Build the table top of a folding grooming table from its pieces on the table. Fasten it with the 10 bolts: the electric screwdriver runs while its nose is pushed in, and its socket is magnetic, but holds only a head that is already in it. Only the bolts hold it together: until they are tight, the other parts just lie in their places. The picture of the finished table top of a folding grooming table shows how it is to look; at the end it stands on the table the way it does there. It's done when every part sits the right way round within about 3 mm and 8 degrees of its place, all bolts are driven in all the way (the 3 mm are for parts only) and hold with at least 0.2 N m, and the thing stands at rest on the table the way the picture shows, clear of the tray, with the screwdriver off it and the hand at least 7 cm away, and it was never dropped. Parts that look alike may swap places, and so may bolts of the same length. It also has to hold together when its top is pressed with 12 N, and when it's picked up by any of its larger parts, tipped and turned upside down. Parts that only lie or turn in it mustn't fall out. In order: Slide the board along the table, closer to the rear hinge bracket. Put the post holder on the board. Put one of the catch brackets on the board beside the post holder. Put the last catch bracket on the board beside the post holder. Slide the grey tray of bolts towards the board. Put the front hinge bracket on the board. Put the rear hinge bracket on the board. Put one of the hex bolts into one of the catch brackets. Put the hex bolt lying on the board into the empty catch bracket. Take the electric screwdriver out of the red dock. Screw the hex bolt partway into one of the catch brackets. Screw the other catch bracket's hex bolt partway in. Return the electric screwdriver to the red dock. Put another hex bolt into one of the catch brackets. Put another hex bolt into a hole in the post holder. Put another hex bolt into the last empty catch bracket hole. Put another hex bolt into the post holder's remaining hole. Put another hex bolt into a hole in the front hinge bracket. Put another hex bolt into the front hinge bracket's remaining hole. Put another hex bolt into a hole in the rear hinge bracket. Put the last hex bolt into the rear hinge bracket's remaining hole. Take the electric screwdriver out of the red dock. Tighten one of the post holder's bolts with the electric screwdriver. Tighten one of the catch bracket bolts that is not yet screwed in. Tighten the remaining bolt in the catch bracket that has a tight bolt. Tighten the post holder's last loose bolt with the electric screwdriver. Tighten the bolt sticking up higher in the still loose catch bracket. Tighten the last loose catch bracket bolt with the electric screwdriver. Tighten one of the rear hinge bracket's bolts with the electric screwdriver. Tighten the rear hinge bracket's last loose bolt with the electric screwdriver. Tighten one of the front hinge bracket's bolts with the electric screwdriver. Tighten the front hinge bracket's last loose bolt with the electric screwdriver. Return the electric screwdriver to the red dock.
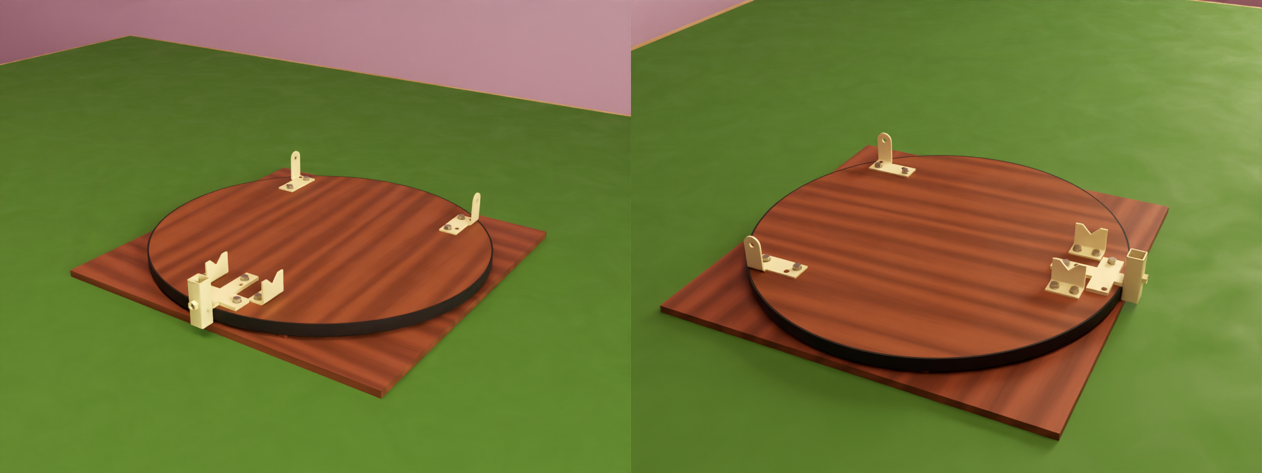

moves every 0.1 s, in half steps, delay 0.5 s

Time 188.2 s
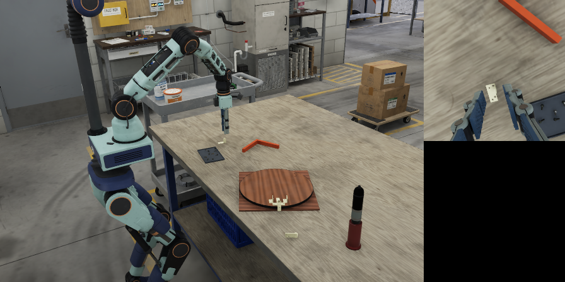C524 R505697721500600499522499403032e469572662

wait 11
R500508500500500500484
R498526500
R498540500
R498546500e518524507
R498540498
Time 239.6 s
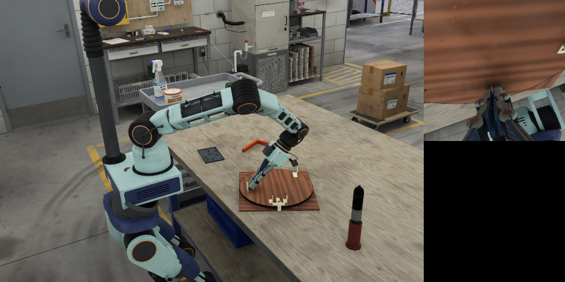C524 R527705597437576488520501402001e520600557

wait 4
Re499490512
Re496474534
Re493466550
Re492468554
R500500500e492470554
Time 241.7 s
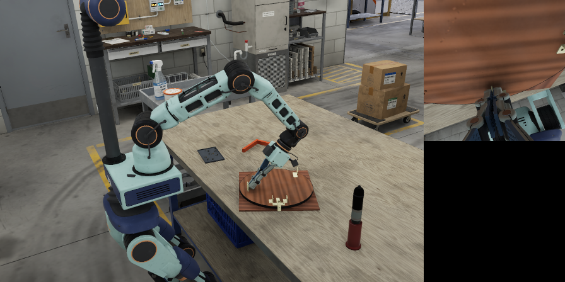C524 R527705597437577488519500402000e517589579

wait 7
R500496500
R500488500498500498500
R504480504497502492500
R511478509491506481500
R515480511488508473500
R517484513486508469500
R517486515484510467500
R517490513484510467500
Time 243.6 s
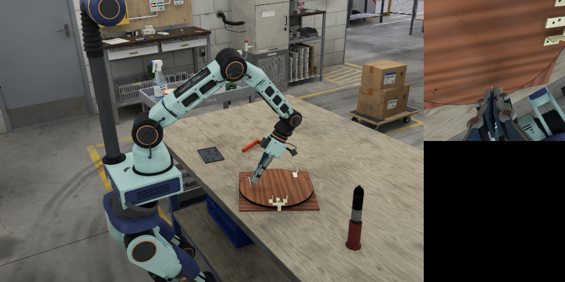C524 R530700600451586484513489401000e510578583

R515496515490512465500
R515498513490510467500
R517498513490510465500
R517498515492512463500
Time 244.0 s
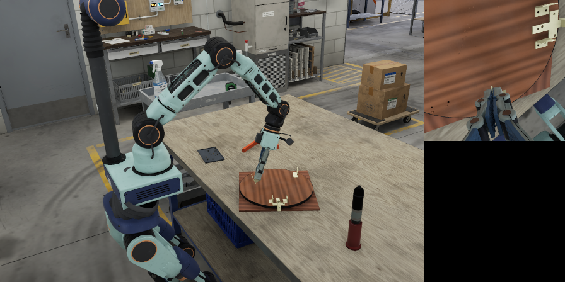C524 R534699602472593477501477403000e501570589

R515498515492512465500
R515498513494510466500
R515500513494510466500
R515500513494510464500
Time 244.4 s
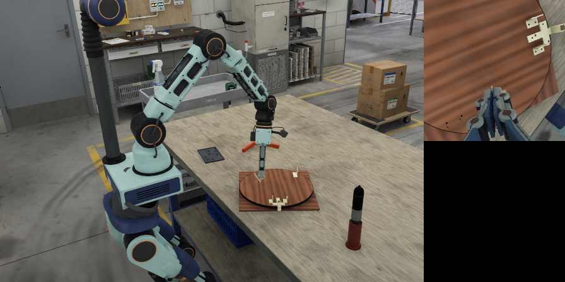C524 R538698605493596472486471405000e493564597

R517500513496510464500
R517500513496510464500
R517502513498510464500
R517504515498510462500
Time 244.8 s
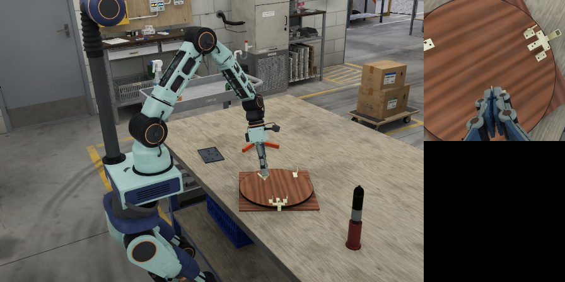C524 R541698608515593466471471409000e485562607

R517506513498508462500
R517506513498508462500
R515510513500508466500
R511520511500506472500
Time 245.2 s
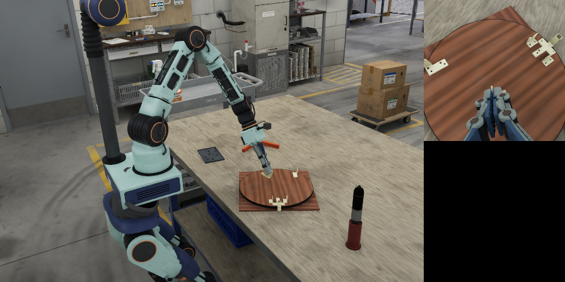C524 R545698611536585462457479412000e475564621

R510528507499502482500
R504528502501500492500
R500522500
R500512500
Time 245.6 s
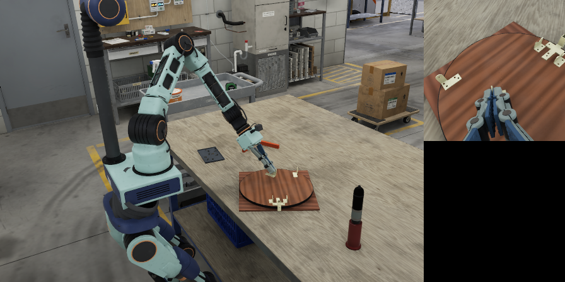C524 R549700614555573458447491416000e462575639

R500504500500500500500
R500502500
hold
hold
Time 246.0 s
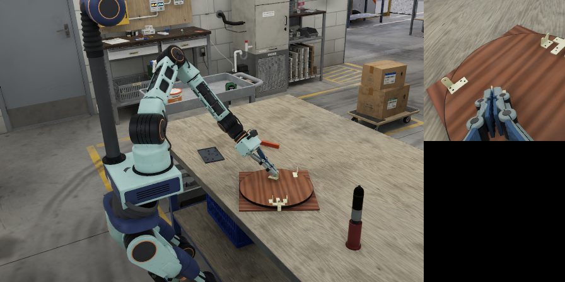C524 R551704616563564457444499417000e453589651

hold
hold
hold
hold
hold
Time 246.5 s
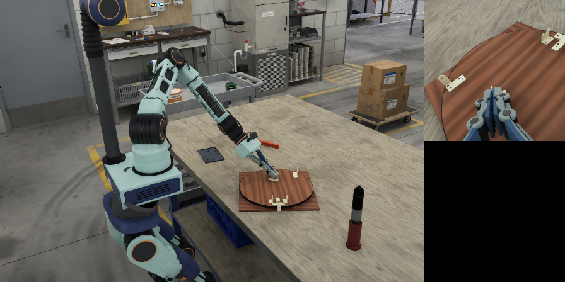C524 R551706616563564457444499417000e453591652

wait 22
R500500500500500500514
R500500500500500500508
hold
hold
R500498500
R496496502
R492490505
R483480511
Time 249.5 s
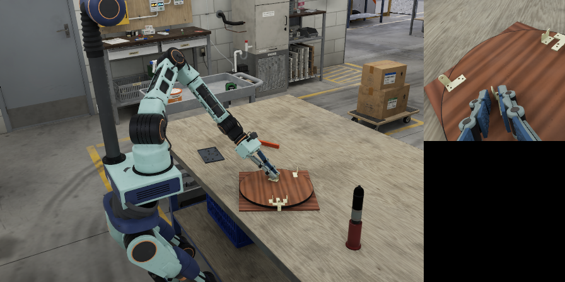C524 R551706616563564457444499417013e453590652

R481472511504500506500
R494472502515500521500
R511476491524502536500e595392390
R519478487527502542518e611396361
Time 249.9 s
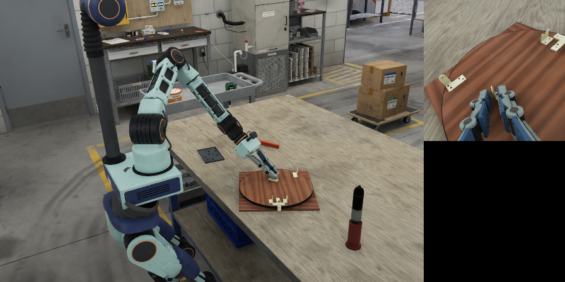C524 R551705616563564457444499417014e453590652

R519478491527500542500e606418351
R517480491527500540500e589444360
R517480489527500540500e579466371
R521480487529500542500e574484379
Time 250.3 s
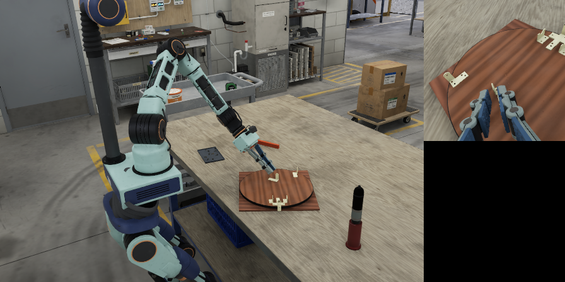C524 R548700617557573462444499417014e456579645

R521482489531500544500e571504392
R516486493528500538500
R512490495522498528500
R506496498513498515500
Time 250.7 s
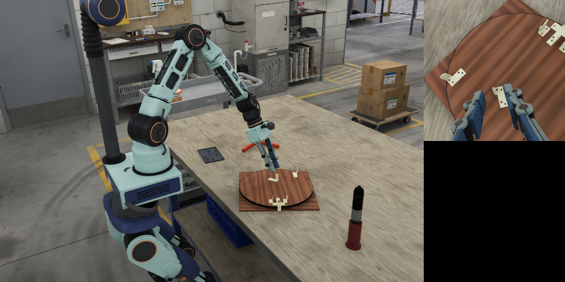C524 R551696615532592477444499417032e477562616

R502498498
hold
hold
hold
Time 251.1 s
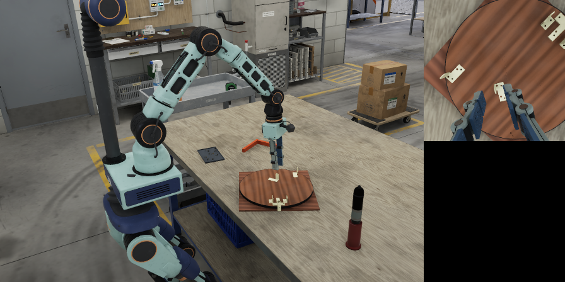C524 R555692613504600496444499417032e491561595

hold
hold
hold
hold
hold
